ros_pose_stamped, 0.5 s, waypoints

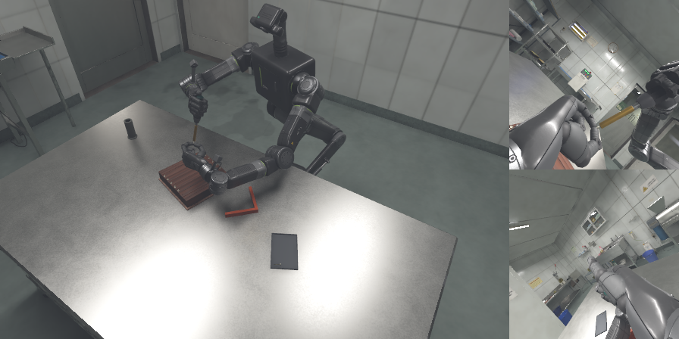R 522 184 368, -39 92 -11, 89 40 20, 0, tips 65 95 80, 22 49 74, 5 47 74, -12 45 73, -29 49 75. L 595 122 189, -52 -85 4, -84 50 -22, 0, tips 18 -39 106, 19 -52 107, 7 -45 64, -10 -43 57, -22 -42 52. Base. Camera 1042 1152 1059, -43 -59 -68, -81 59 1
right_pose: {position: {x: 0.5217, y: 0.1838, z: 0.3683}, orientation: {x: -0.345, y: -0.659, z: -0.425, w: 0.515}}
right_gripper: {position: 0.0000}
right_thumb: {thumb_x: 0.0649, thumb_y: 0.0951, thumb_z: 0.0796}
right_index: {index_x: 0.0220, index_y: 0.0489, index_z: 0.0742}
right_middle: {middle_x: 0.0049, middle_y: 0.0468, middle_z: 0.0738}
right_ring: {ring_x: -0.0121, ring_y: 0.0451, ring_z: 0.0734}
right_little: {little_x: -0.0291, little_y: 0.0485, little_z: 0.0748}
left_pose: {position: {x: 0.5949, y: 0.1221, z: 0.1893}, orientation: {x: 0.267, y: -0.637, z: 0.422, w: 0.587}}
left_gripper: {position: 0.0000}
left_thumb: {thumb_x: 0.0181, thumb_y: -0.0392, thumb_z: 0.1059}
left_index: {index_x: 0.0191, index_y: -0.0521, index_z: 0.1074}
left_middle: {middle_x: 0.0067, middle_y: -0.0450, middle_z: 0.0644}
left_ring: {ring_x: -0.0102, ring_y: -0.0430, ring_z: 0.0569}
left_little: {little_x: -0.0219, little_y: -0.0416, little_z: 0.0520}
base: {forward: 0.0000, left: 0.0000, turn_left: 0.000}

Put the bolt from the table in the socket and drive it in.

right_pose: {position: {x: 0.5213, y: 0.1837, z: 0.3696}, orientation: {x: -0.346, y: -0.661, z: -0.424, w: 0.514}}
right_thumb: {thumb_x: 0.0642, thumb_y: 0.0951, thumb_z: 0.0801}
right_index: {index_x: 0.0220, index_y: 0.0488, index_z: 0.0719}
right_middle: {middle_x: 0.0049, middle_y: 0.0473, middle_z: 0.0713}
right_ring: {ring_x: -0.0121, ring_y: 0.0455, ring_z: 0.0720}
right_little: {little_x: -0.0291, little_y: 0.0492, little_z: 0.0747}
left_pose: {position: {x: 0.6002, y: 0.1216, z: 0.1702}, orientation: {x: 0.267, y: -0.638, z: 0.422, w: 0.587}}
left_gripper: {position: 0.0005}
left_thumb: {thumb_x: 0.0180, thumb_y: -0.0428, thumb_z: 0.1047}
left_index: {index_x: 0.0194, index_y: -0.0486, index_z: 0.1063}
left_middle: {middle_x: 0.0067, middle_y: -0.0450, middle_z: 0.0645}
left_ring: {ring_x: -0.0107, ring_y: -0.0432, ring_z: 0.0562}
left_little: {little_x: -0.0209, little_y: -0.0408, little_z: 0.0515}
